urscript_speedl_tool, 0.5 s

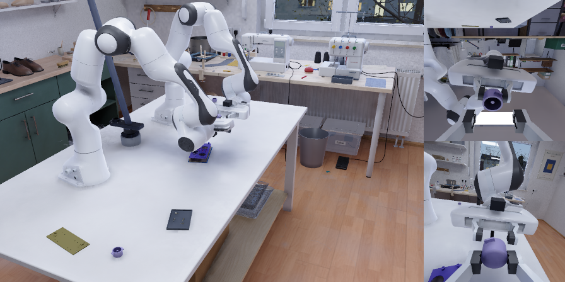R 7 622 1589, 42 -1 91, 90 -13 -42, 30. L 32 627 1636, -42 0 -91, 91 0 -42, 46. Camera 1587, -1 42 91, 100 2 0

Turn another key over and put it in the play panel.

speedl(in_tool([0.000, 0.000, 0.000, 0.00, 0.00, 0.00]), a=5) # right
rq_move(191) # right
speedl(in_tool([0.000, -0.005, 0.038, 0.00, 0.03, -0.02]), a=5) # left
rq_move(110) # left
